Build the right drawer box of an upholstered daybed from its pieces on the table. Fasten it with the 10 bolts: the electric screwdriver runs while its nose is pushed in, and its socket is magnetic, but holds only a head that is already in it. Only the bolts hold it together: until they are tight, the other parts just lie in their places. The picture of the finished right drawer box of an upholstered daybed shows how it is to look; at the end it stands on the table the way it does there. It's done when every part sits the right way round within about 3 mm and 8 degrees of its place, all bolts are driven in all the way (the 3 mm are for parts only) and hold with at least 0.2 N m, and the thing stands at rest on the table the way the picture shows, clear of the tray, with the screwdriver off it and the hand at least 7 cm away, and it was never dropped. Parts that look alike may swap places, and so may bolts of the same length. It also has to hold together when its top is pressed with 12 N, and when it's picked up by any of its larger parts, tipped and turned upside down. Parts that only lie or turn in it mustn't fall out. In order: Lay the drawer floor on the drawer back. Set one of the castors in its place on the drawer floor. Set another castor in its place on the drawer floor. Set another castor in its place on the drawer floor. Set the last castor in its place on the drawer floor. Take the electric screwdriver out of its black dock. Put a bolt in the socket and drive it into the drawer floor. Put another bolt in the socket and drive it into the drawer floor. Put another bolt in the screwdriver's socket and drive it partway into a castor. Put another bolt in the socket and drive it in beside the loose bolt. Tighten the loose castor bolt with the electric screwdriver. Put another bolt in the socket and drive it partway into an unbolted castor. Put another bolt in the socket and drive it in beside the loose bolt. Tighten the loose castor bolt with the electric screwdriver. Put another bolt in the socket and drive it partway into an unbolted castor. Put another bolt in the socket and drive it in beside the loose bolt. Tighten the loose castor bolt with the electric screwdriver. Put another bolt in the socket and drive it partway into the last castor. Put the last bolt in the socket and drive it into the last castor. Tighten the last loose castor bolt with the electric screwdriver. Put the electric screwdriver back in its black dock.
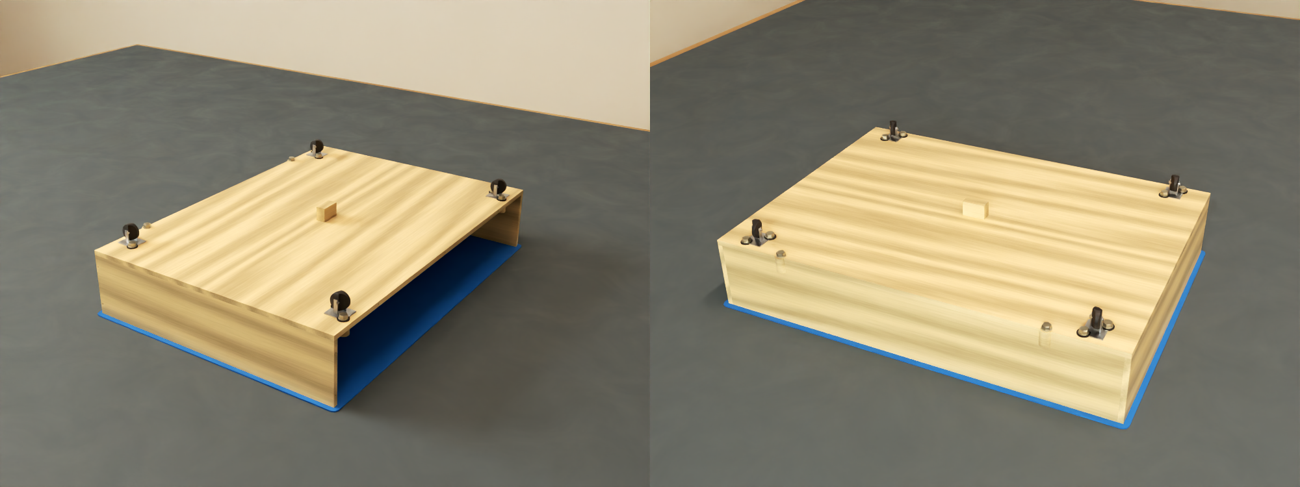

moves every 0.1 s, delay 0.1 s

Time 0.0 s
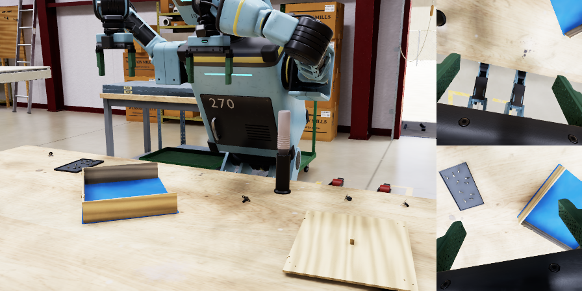C512 R418523604500600500589500455110e402464679 L493527565500600499411501545110e555498528

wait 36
L501500499
L504501495e509495499
L508503489e519490499
L516506479500499500500e533486499
L523509470e543487499
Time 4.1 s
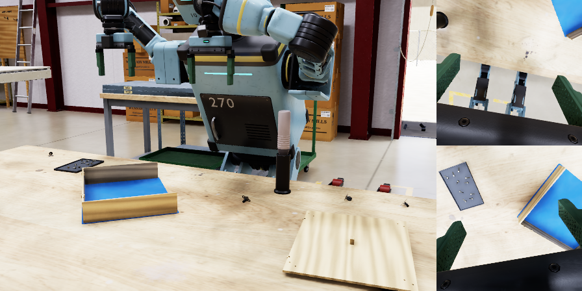C512 R418523604500600500589500455110e402463679 L495527563500600499411501545110e559496528

L527509464500499500500
L529511461500498500500e541511496
L529512459
L529511459500499500500
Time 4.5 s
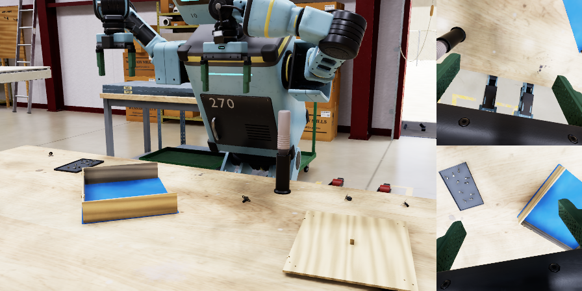C512 R418523604500600500589500455110e402464679 L506532547500600499410501543110e578495526

L528511460500498500500
L528511461
L529511461499499499500e530510505
L530511460499498499500
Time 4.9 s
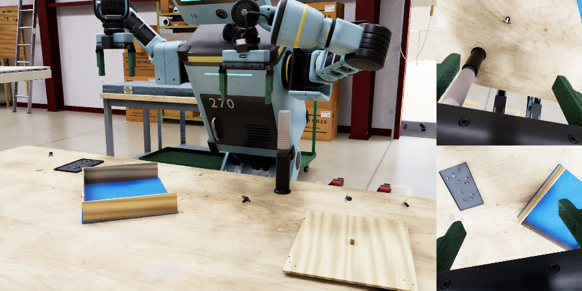C512 R418523604500600500589500455110e402464679 L518537529500600500409500541110e593503527

L529511461
L528512462500499500500
L527513462500498500500
L526514461
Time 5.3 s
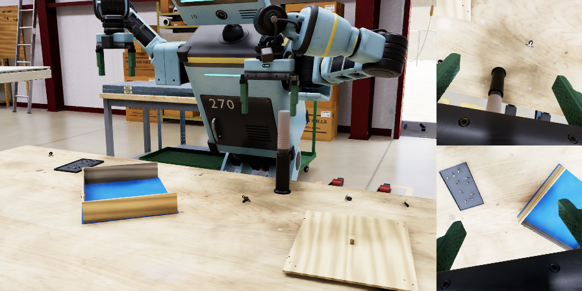C512 R418523604500600500589500455110e402464679 L531542512501600499408501539110e604507529

L526512461499499500500e512505504
L527511461499498500500
L528511461
L529513460500498500500
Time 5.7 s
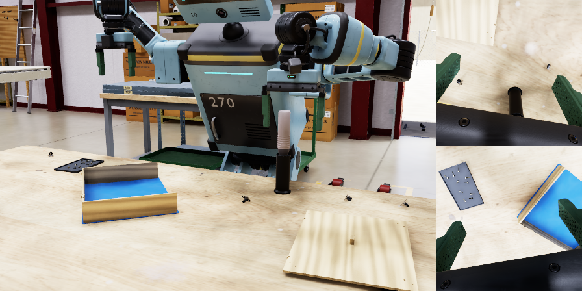C512 R418523604500600500589500455110e402463679 L543547494500600499407500537110e609510531

L529511460
L528511461499499500500
L524515465499499499500e495502498
Re500503500 L519519472
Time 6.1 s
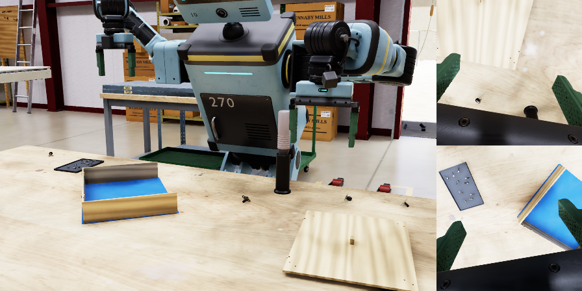C512 R418523604500600500589500455110e402463679 L556553477500600500406500535110e610513531

L510518484499499500500e498505498
L503515495
L500504499
hold
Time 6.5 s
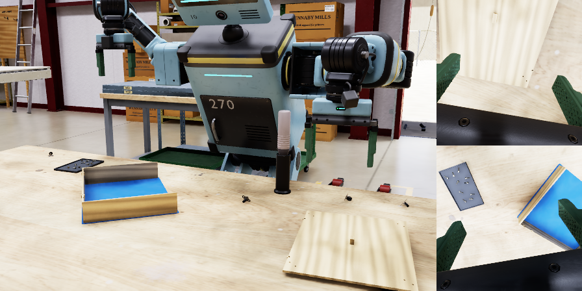C512 R418523604500600500589500455110e402464679 L562560469501600499406501534110e608515530

L499501500
hold
hold
hold
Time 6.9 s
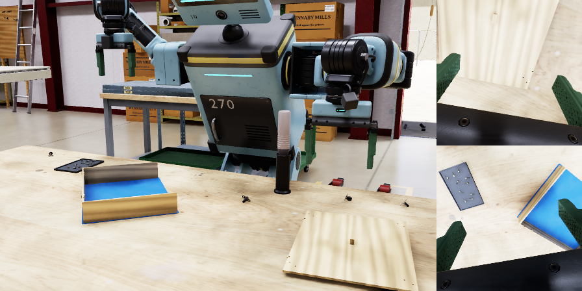C512 R418523604500600500589500455110e402464679 L561561469501600499406501533110e609515530

L500500500
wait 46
L500500500500500500460
L501503498500500500460
L502508496500500500460
L504517493500500500460
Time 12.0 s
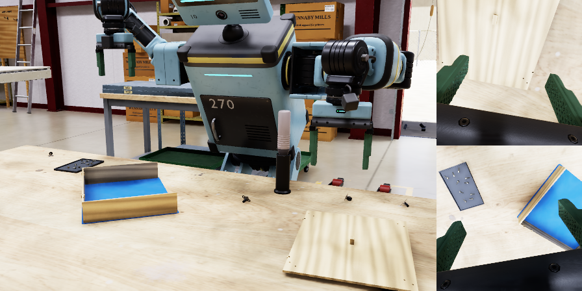C512 R418523604500600500589500455110e402464679 L562562468501600499406501534084e608516530

L508527488500500500460
L510536485500500500465
L511540483500499500500
L509539485
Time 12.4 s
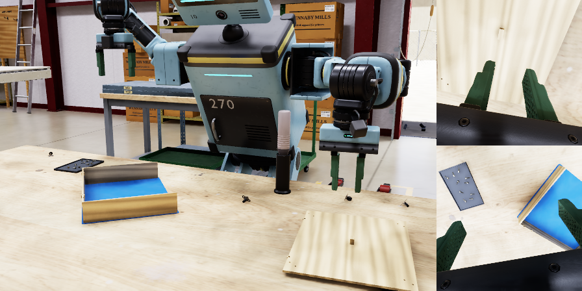C512 R418523604500600500589500455110e402464679 L565575463501600500406501533028e607520529

L506536489e491511497
L502528494
L501518497
L500511499
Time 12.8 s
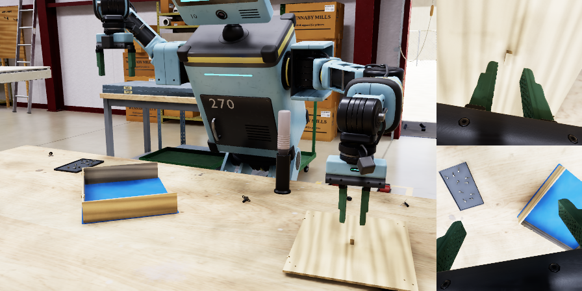C512 R418523604500600500589500455110e402464679 L567589459501600500406501533028e602526527

hold
hold
hold
hold
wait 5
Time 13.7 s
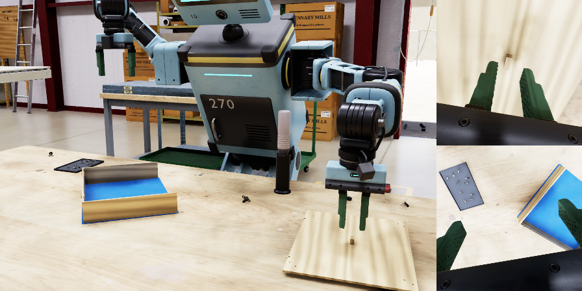C512 R418523604500600500589500455110e402464679 L567591458501600499406501533028e602527527

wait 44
L500501500
L500504500
L500508500
L500512499
L500515499
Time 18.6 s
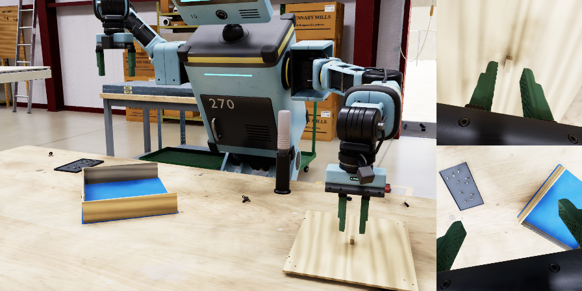C512 R418523604500600500589500455110e402464679 L567593458501600499406501533028e602528527

L500513499
L501508499
L500504500
L500501500
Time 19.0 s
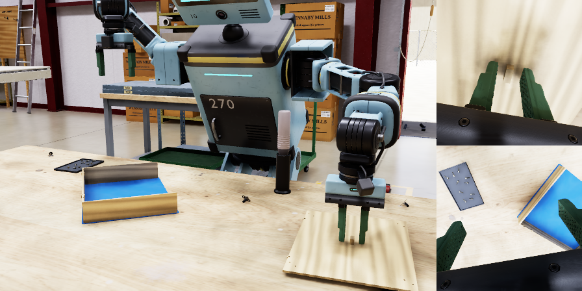C512 R418523604500600500589500455110e402464679 L567598458501600499406501533028e600530527

hold
L500499500500500500472
hold
L500500500
hold
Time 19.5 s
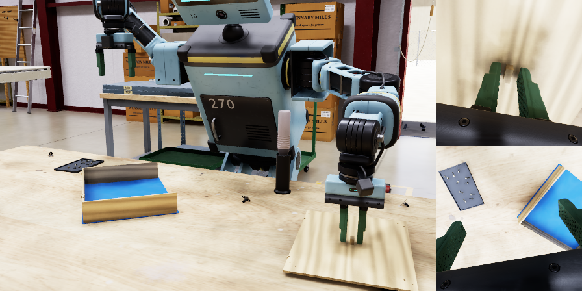C512 R418523604500600500589500455110e402464679 L567598458501600499406501533014e600530527

hold
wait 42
L500497500
L500490500
L500478499
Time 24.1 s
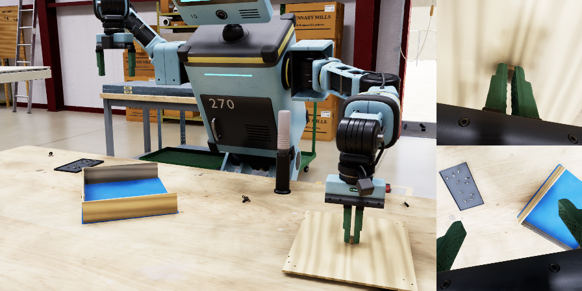C512 R418523604500600500589500455110e402464679 L567598458501600500406501533007e600530527

L500466500
L500456500
L501450500e503477500
L500448500
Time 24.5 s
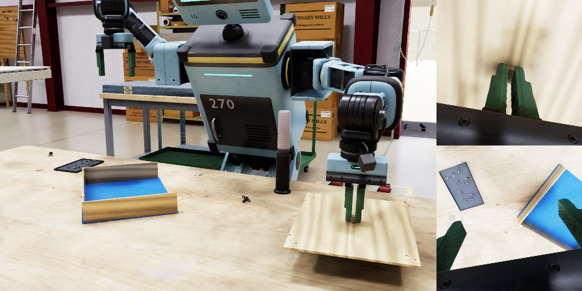C512 R418523604500600500589500455110e402464679 L567584458501600499406501533007e602525527

L500447500
L500447499
L500447499
L499448500e491475500
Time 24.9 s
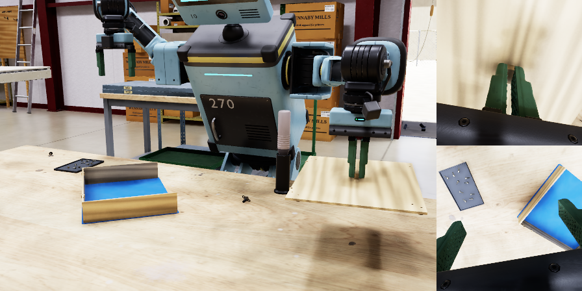C512 R418523604500600500589500455110e402464679 L568560458501600499406501533007e601515527

Re500499500 L499451501
L498461501
L500475501e492486500
Re501499501 L500483500
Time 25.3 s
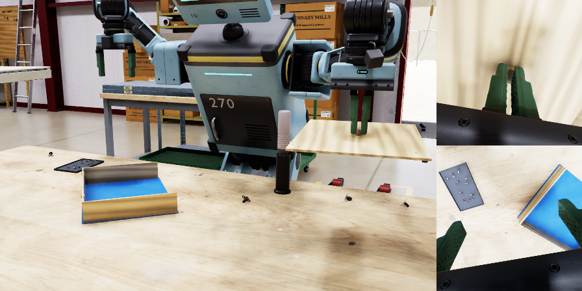C512 R418524604500600500589500455110e402464679 L567540458501600500406501533007e597506527

L501495500
hold
hold
hold
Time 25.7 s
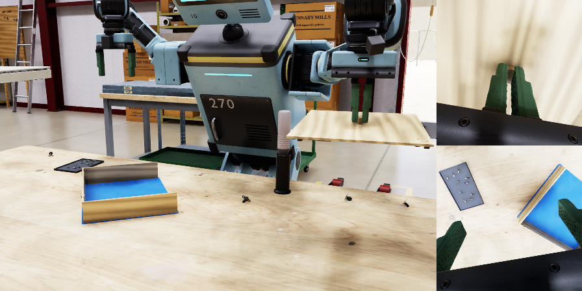C512 R418523604500600500589500455110e402464679 L568536458501600499406501533007e595504527

hold
B500499500
B499496500
B498492500
B498489500
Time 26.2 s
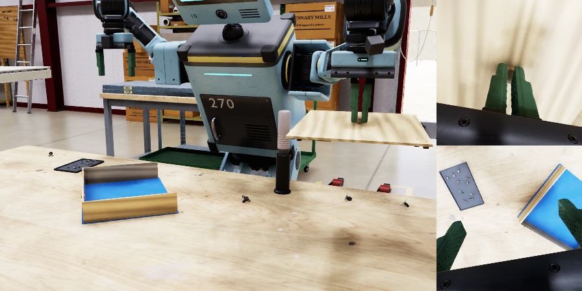C512 R418523604500600500589500455110e402464680 L567536458501600499406501533007e595504527

B497486499
B496483499
B496480500
B495478500
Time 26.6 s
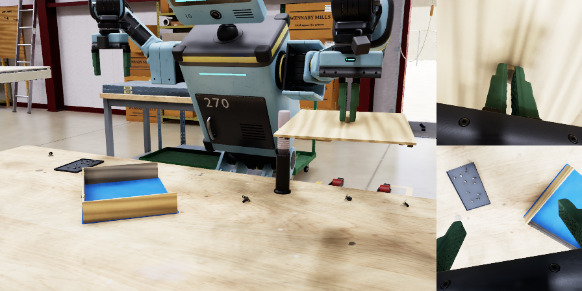C512 R413523609500600500589500455110e397464684 L562536462501600499406501533007e590504531

B494475499
B494473499
B494470499
B493468499
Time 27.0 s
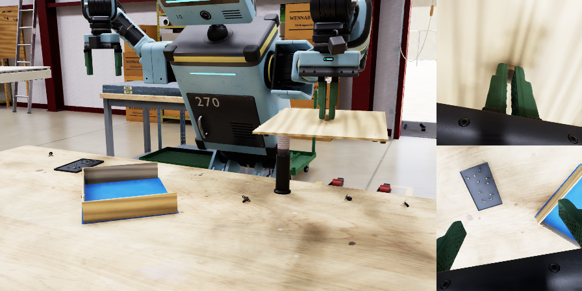C512 R404523616500600500589500455110e388464691 L553536469501600499406501533007e581504538

B493467499
B492466499
B492464499
B492463499
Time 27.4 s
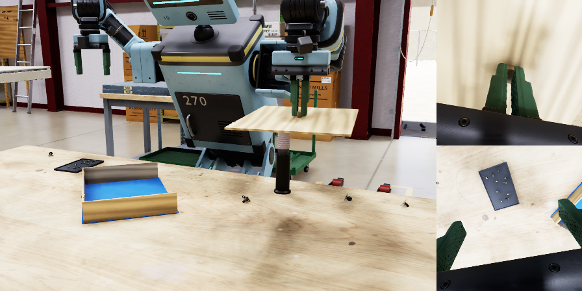C512 R392523626500600500589500455110e377464701 L540536479501600499406501533007e569504547

B492462499
B492462499
B492462499
B491462499
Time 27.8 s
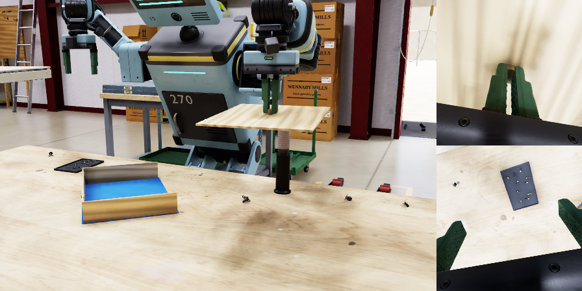C512 R378523637500600500589500454110e364464712 L526536489501600499406501534007e555504558

B491462499
B492463499
B492464499
B492465499
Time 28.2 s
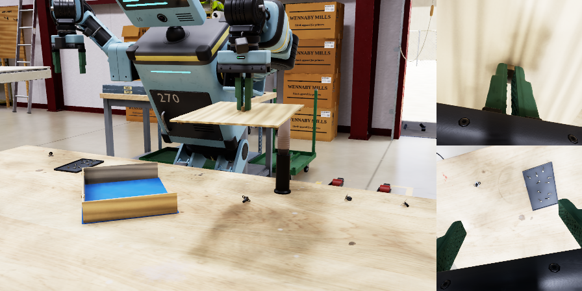C512 R365523648500600500589500454110e350464723 L512536500501600499406501534007e541504568

B493466499
B493468499
B493470499
B494472499
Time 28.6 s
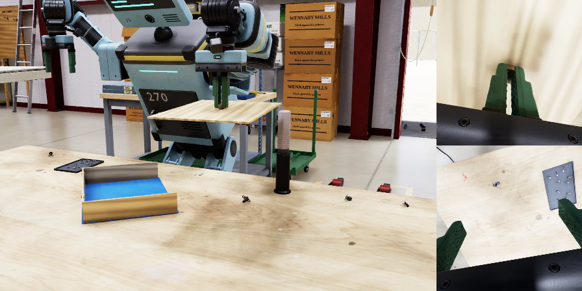C512 R353523658500600500589500454110e338464734 L500536510501600499406501534007e529504578

B495474500
B495476500
B495479499
B496483499
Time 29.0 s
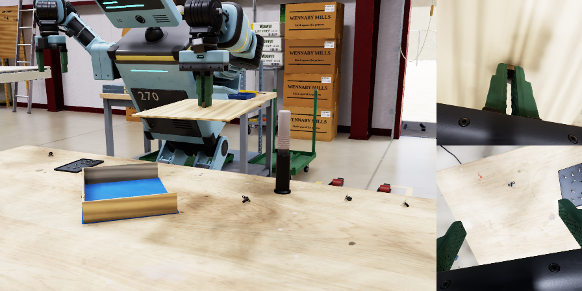C512 R343523666500600500589500454110e329464741 L490536517501600499406501534007e519504586

B497486500
B498488500
B498491500
B499494500
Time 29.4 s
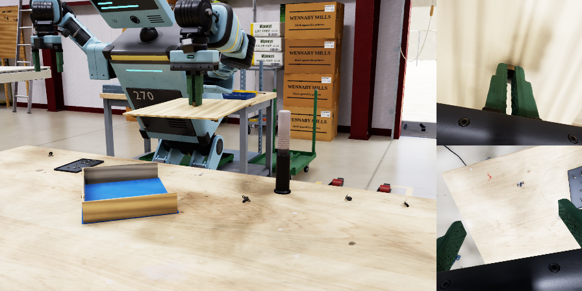C512 R338523671500600500589500454110e324464746 L485536522501600499406501535007e514504590

hold
hold
hold
hold
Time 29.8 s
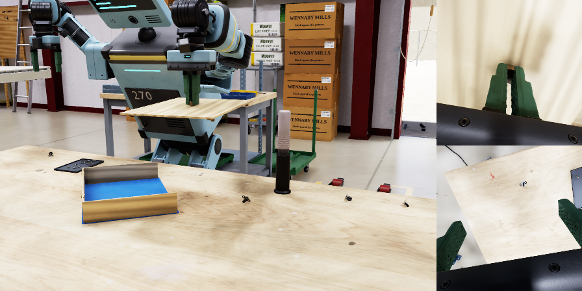C512 R337523672500600500589500454110e323464747 L483536523501600499406501535007e513504591

hold
hold
hold
hold
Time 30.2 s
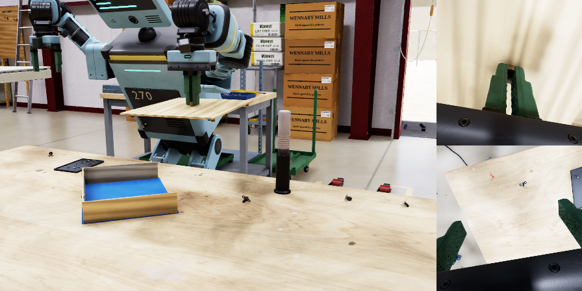C512 R337523672500600500589500454110e323464747 L483536523501600499406501535007e513504591

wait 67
R499500500499501500500
R496499501498502499500
R493498501497504498500
R491497501496506497500
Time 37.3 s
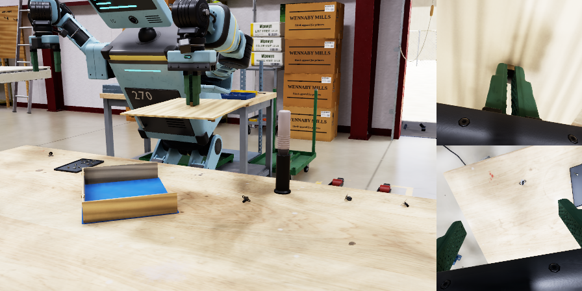C512 R336523672501600498587498452110e322465748 L484536523501600499406501535007e513504591

R489496502494507495500e495512515
R486497503493509494500
R484497503492510493500
R483498502492511492500e492524519
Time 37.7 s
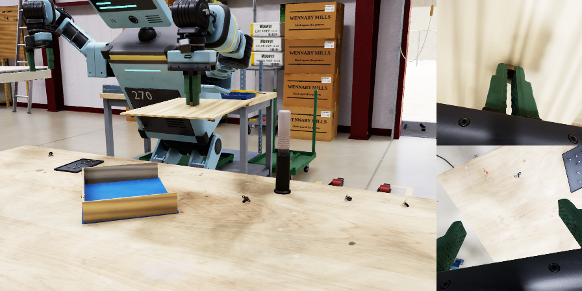C512 R330522673509599488580486442110e320470755 L484536523501600499406501535007e513504591

R483500501491511491500
R483501500490511490500
R483502498490511488500e488534516
R484505496490511486500
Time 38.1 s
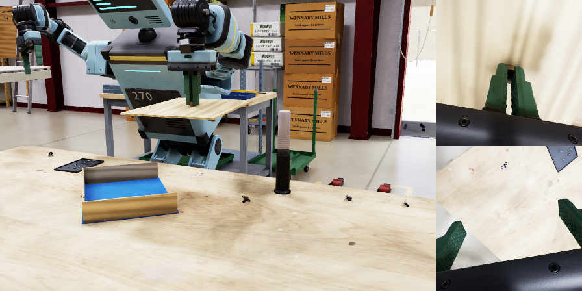C512 R323522673520594471566465433110e315484763 L484536523501600499406501535007e512504591

R487507493490510485500
R490509489491508485500
R494510484492507485500e487542494
R499510479493505484500e486546486
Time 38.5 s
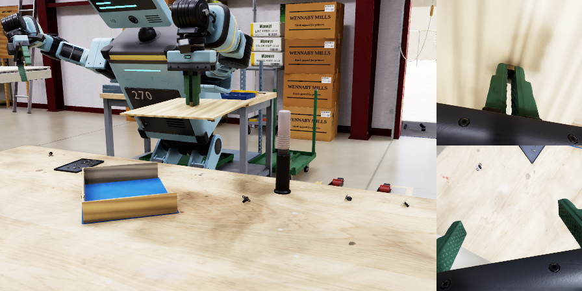C512 R317525669535582454545442432110e309501766 L483536523501600499406501535007e513504591

R503510473493503484500e486544479
R508509469495501484500e487541473
R514506465496499486500e488534467 Le501497500
R520506462497497488500e490529461
